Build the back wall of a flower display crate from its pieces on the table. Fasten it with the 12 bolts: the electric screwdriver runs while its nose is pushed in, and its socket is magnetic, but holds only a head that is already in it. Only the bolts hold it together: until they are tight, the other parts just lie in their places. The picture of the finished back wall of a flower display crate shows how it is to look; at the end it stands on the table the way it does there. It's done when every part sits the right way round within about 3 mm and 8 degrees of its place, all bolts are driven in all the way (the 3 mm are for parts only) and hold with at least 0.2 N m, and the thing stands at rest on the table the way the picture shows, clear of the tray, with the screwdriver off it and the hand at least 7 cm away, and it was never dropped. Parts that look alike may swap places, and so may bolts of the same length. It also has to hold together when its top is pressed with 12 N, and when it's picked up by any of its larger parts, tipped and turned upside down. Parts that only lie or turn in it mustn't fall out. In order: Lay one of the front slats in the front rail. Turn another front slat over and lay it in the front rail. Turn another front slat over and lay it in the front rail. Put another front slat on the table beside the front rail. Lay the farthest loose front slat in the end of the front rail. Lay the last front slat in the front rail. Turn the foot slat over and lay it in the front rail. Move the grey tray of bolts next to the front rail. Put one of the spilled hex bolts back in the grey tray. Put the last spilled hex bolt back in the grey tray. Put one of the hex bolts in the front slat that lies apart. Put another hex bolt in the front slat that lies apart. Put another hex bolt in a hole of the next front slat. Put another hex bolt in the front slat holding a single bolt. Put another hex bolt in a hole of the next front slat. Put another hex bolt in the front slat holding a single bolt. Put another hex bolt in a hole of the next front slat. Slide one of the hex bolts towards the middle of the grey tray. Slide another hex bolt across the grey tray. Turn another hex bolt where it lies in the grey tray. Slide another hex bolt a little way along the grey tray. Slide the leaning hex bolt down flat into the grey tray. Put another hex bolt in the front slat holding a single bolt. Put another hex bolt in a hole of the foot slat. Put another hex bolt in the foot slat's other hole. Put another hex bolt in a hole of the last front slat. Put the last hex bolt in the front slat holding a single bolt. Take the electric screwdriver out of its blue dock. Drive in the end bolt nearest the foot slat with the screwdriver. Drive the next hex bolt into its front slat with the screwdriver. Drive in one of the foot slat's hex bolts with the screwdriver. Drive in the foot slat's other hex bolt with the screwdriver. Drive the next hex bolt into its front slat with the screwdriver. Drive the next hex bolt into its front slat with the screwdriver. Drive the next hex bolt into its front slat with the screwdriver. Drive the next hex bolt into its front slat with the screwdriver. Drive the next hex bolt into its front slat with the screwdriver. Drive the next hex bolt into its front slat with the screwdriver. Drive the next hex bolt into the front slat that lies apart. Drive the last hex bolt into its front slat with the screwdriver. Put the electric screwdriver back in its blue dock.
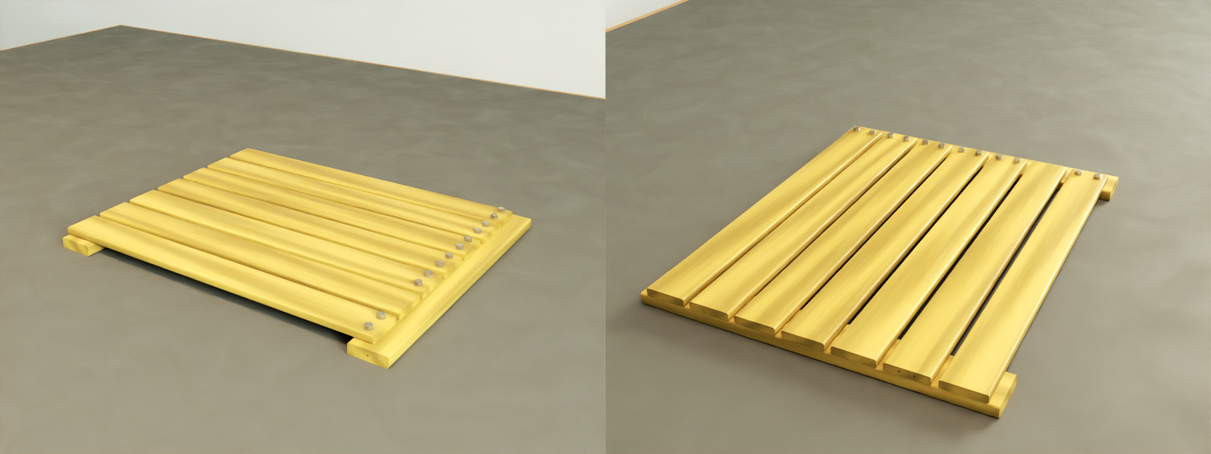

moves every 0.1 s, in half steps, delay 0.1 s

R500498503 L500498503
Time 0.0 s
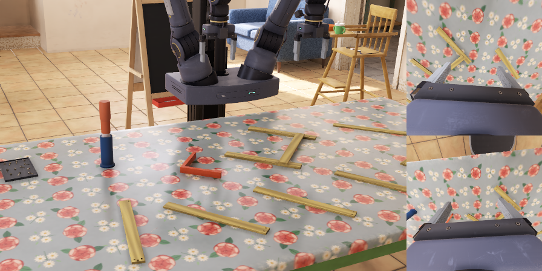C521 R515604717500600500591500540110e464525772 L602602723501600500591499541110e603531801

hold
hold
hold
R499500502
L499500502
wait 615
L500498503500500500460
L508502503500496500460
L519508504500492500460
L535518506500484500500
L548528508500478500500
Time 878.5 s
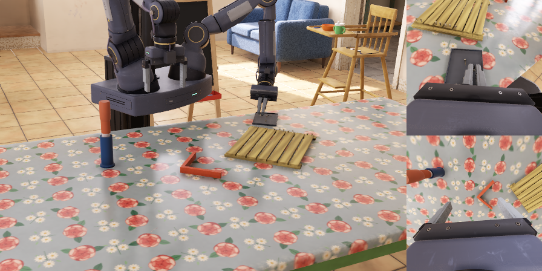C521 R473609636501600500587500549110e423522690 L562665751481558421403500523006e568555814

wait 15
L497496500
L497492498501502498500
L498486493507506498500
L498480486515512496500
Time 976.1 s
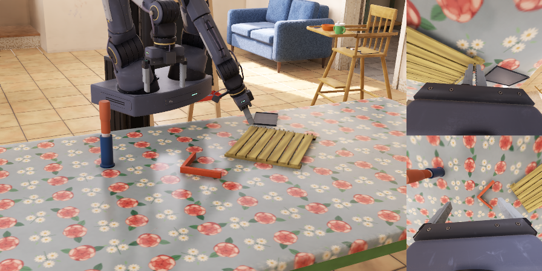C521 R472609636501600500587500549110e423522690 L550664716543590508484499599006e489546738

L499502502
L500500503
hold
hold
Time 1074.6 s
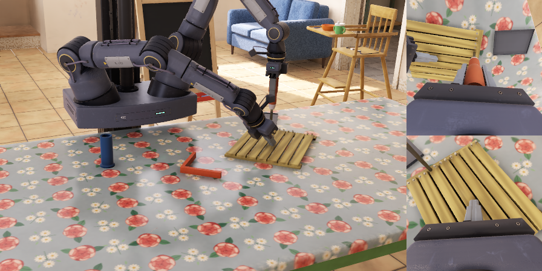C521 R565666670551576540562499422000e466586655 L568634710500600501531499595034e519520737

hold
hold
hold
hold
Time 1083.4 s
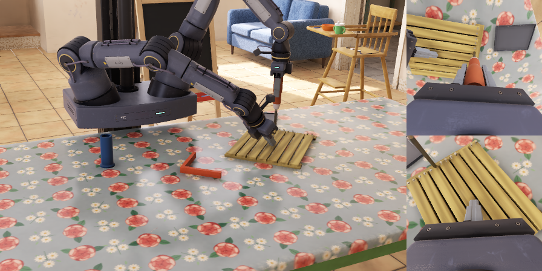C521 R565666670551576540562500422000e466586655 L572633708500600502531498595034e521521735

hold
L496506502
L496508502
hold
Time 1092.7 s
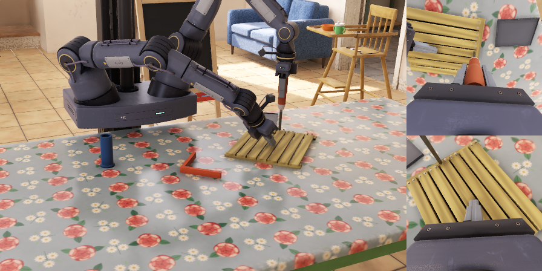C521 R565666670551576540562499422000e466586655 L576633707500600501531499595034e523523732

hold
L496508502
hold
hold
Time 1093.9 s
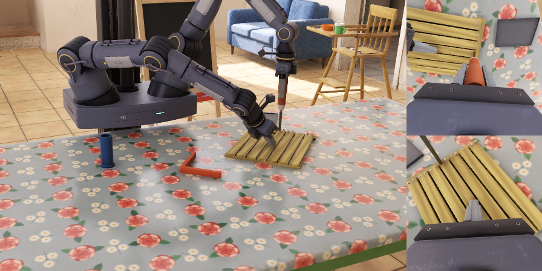C521 R565666670551576540562499422000e466586655 L576634707500600501531499595034e524523733

L497508500
hold
L497510500
hold
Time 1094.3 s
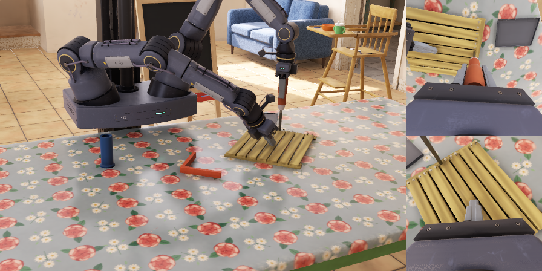C521 R565666670551576540562499422000e466586655 L576634707500600501531499595034e524523733

L496508502
hold
hold
L497508500
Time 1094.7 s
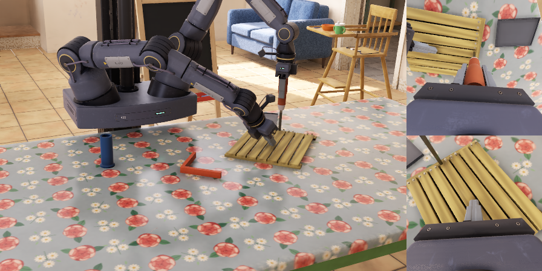C521 R565666670551576540562499422000e466586655 L576634707500600501531499595034e524523733

hold
L497510500
hold
hold
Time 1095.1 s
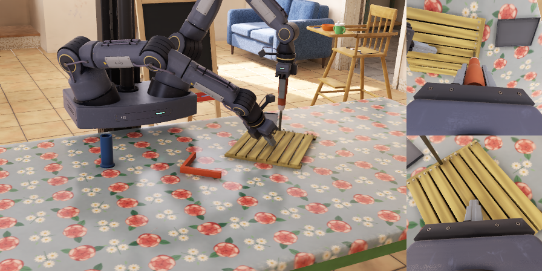C521 R565666670551576540562499422000e466586655 L576634707500600501531499595034e524523733

L496508502
hold
hold
L497510500
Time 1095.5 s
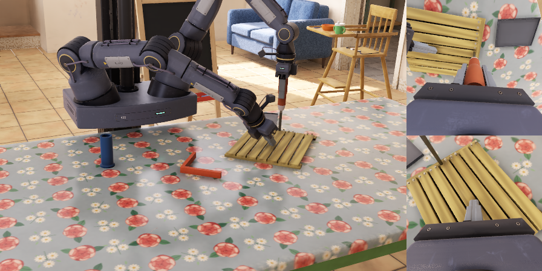C521 R565666670551576540562499422000e466586655 L576634707500600501531499595034e524523733

hold
hold
hold
hold
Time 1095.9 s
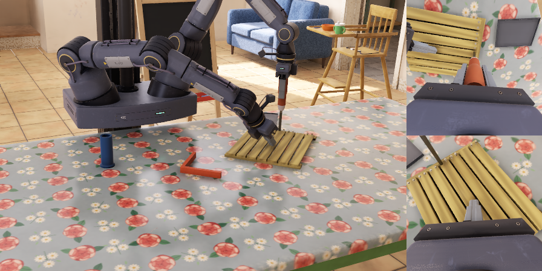C521 R565666670551576540562499422000e466586655 L576634707500600501531499595034e524523733

hold
hold
hold
hold
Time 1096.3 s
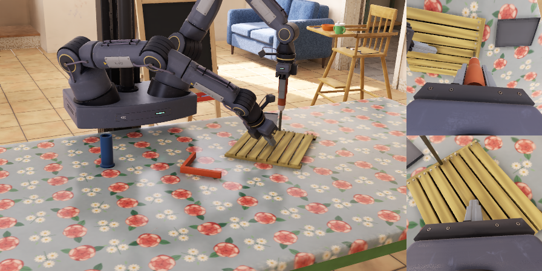C521 R565666670551576540562499422000e466586655 L576634707500600501531499595034e524523733

hold
hold
hold
hold
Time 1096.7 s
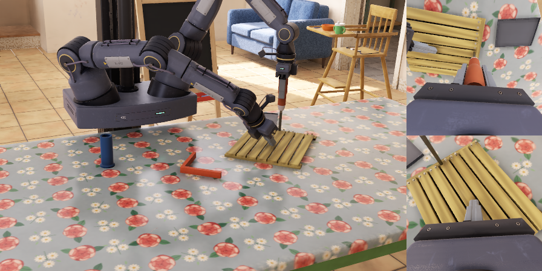C521 R565666670551576540562499422000e466586655 L576634707500600501531499595034e524523733

hold
hold
hold
hold
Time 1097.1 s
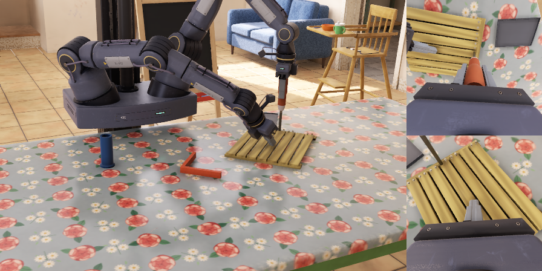C521 R565666670551576540562499422000e466586655 L576634707500600501531499595034e524523733

hold
hold
hold
hold
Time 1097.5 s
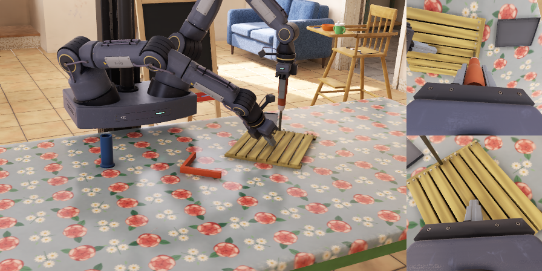C521 R565666670551576540562499422000e466586655 L576634707500600501531499595034e524523733

hold
hold
hold
hold
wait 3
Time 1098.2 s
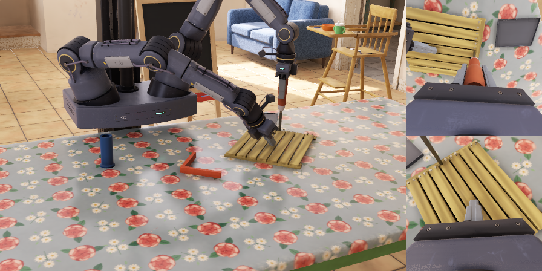C521 R565666670551576540562499422000e466586655 L576634707500600501531499595034e524523733

hold
hold
hold
hold
hold
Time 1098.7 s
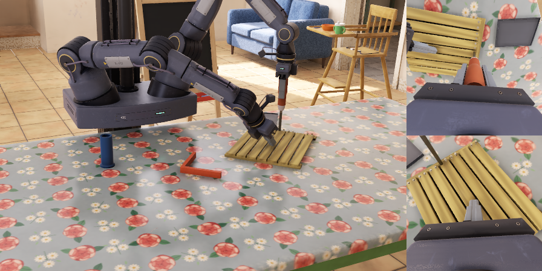C521 R565666670551576540562499422000e466586655 L576634707500600501531499595034e524523733

hold
hold
hold
hold
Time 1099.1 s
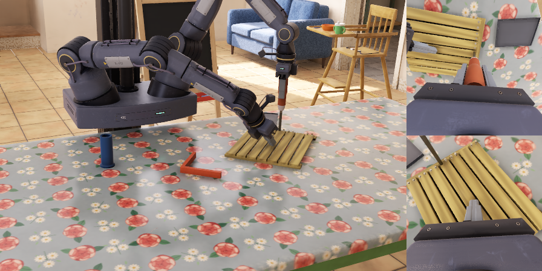C521 R565666670551576540562499422000e466586655 L576634707500600501531499595034e524523733

hold
hold
hold
hold
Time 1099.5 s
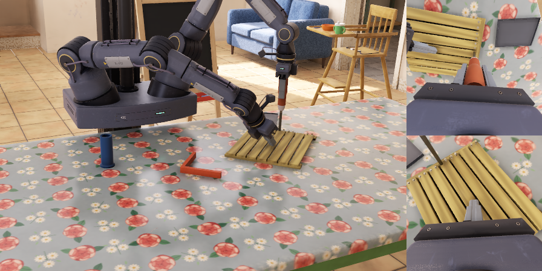C521 R565666670551576540562499422000e466586655 L576634707500600501531499595034e524523733

hold
hold
hold
hold
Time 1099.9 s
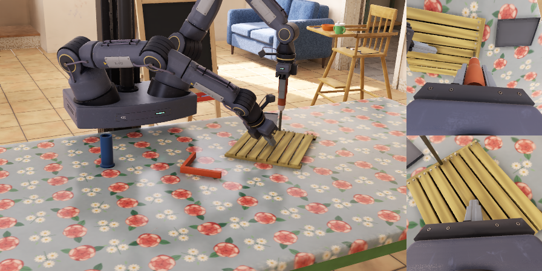C521 R565666670551576540562499422000e466586655 L576634707500600501531499595034e524523733

hold
hold
hold
hold
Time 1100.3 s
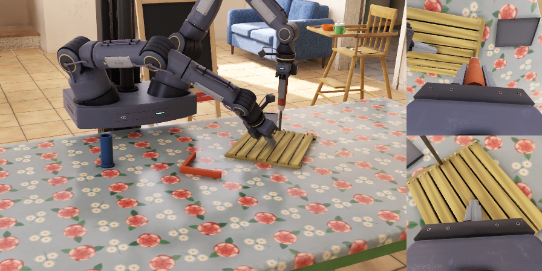C521 R565666670551576540562499422000e466586655 L576634707500600501531499595034e524523733

hold
hold
hold
hold
